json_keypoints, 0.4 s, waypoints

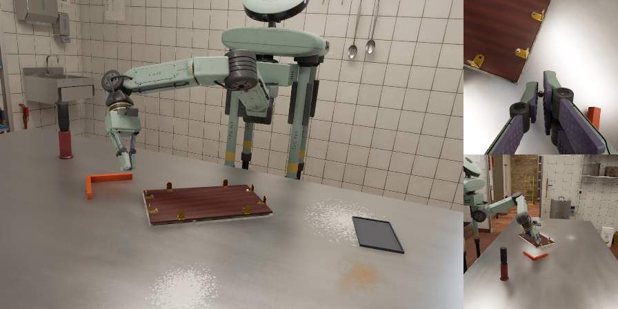R 746 -214 87, 40 44 -80, 84 -53 13, 5. Base. Camera 1493 331 403, -91 -30 -29, -34 94 8
{"arm": {"points": [697.3, -266.4, 183.6, 734.9, -207.1, 85.5, 756.2, -220.7, 88.7]}, "base": [0.0, 0.0, 0.000]}

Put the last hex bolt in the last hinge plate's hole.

{"arm": {"points": [700.2, -162.8, 193.0, 706.6, -140.1, 74.9, 724.9, -148.0, 76.0]}, "base": [-0.1, 0.1, 0.000]}
